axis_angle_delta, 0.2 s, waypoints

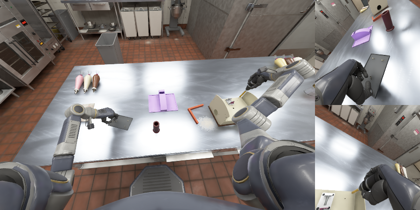R 564 -645 208, 7 -1 -100, 94 -33 7, 27, tips 14 27 124, 23 68 125, 6 69 125, -10 43 56, -22 42 51. L 470 274 27, -1 -3 -100, -55 84 -2, 3, tips 17 -34 106, 18 -60 108, 7 -43 74, -10 -40 66, -21 -39 60. Base. Camera 108 -7 674, 59 -4 -80, -7 -100 0

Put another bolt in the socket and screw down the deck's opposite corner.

right position: 0.0 0.0 0.1; gripper: 1.2; thumb: 0.4 3.0 -1.2; index: -0.2 -1.4 -0.5; middle: 0.0 -1.4 -0.5; ring: 0.0 -0.1 0.1; little: 0.0 0.0 0.0
left position: -0.1 0.2 0.0; rotation: -0.07 0.09 0.99 18.1; gripper: 0.3; thumb: 0.0 0.0 0.0; index: 0.0 0.0 0.0; middle: 0.0 0.0 0.0; ring: 0.0 0.0 0.0; little: 0.0 0.0 0.0
base: 0.0 0.0 0.0
